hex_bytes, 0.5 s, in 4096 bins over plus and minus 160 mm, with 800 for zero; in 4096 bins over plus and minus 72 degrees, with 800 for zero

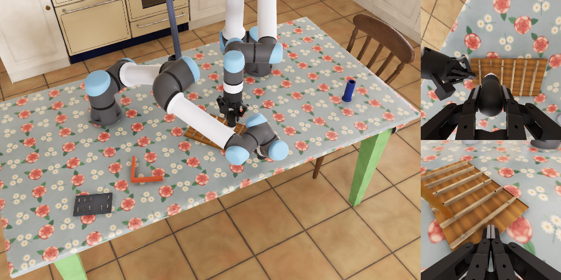R 159 1359 1232, -29 64 71, 92 0 39, 0. L 73 1192 1240, 0 100 -1, -89 0 45, 36. Camera 2151, -1 73 68, 100 1 0

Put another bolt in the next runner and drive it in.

800800800800800800FFF806801831800800800B0D
